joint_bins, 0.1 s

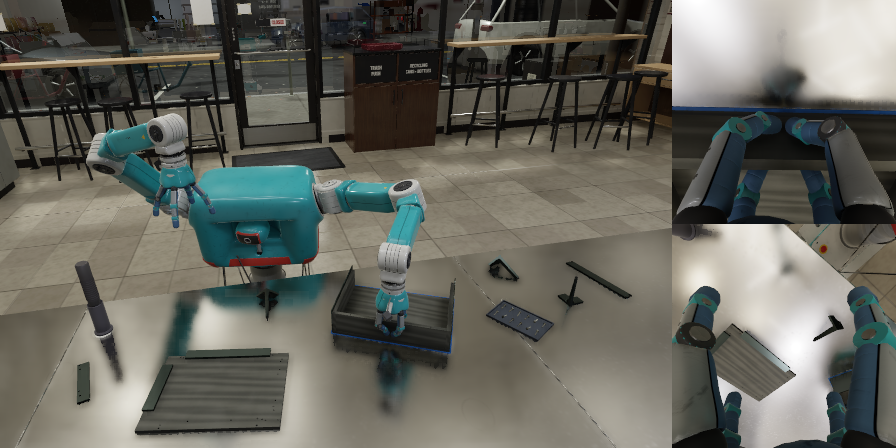R joints 143 51 -89 79 134 -106 -28, 425 -121 326, 0 0 -100, 0 100 0, 126, tips 0 -73 123, 72 0 123, 0 72 123, -72 0 123. L joints 103 71 -95 74 -71 80 -40, 582 404 39, 3 -2 -100, 49 -87 3, 9, tips 0 11 122, 12 0 123, 0 -11 122, -12 0 122. Torso joints 231. Base. Camera 1465 261 793, -89 1 -45, 3 100 -3

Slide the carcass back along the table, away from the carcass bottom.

128 128 128 128 128 128 128 255 128 128 128 128 128 128 128 128 128 128 128 128 127 136 128 136 128 127 133 0 128 128 128 128 128 128 128 128 128 128 128 128 128 128 128 128
